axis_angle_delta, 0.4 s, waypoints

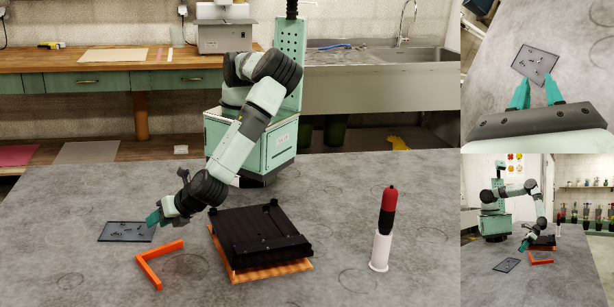R 474 45 63, 12 -75 -65, -92 16 -35, 32. Camera 1141 840 712, -71 -58 -40, -63 78 0

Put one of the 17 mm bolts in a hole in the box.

position: 1.6 -4.5 -1.9; rotation: -0.34 0.76 0.56 26.2
